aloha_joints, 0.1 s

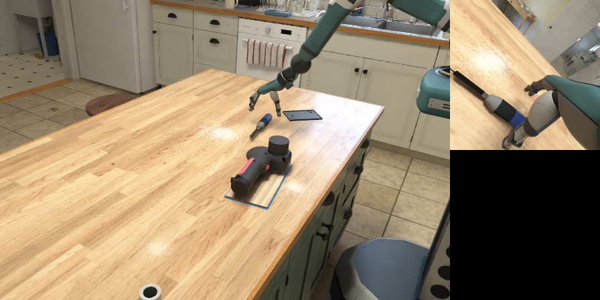R joints -5 58 94 -9 0, 675 74 64, 0 0 -100, 100 9 0, 96, tips 15 -12 123, 24 105 124, 6 105 125. Torso joints 698. Base. Camera 78 1395 653, 45 -76 -47, -85 -52 4
[-0.095, 1.015, 1.644, -0.165, 0.005, 1.00, 0.015, -0.012, 0.123, 0.024, 0.105, 0.124, 0.006, 0.105, 0.125, 0.698, 0.000, 0.000, 0.000]

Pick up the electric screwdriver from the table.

[-0.105, 1.039, 1.635, -0.181, -0.012, 0.75, 0.015, 0.006, 0.125, 0.024, 0.092, 0.125, 0.006, 0.093, 0.125, 0.698, 0.000, 0.000, 0.000]
